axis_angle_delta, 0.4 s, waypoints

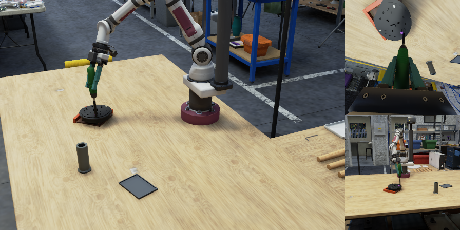R 444 -109 941, 38 21 -90, -42 91 4, 30. Camera 764 1471 1605, -35 -82 -45, -92 40 -1

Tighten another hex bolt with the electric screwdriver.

position: 0.4 -2.9 -0.5; rotation: 0.98 0.17 -0.03 12.1; gripper: 0.0
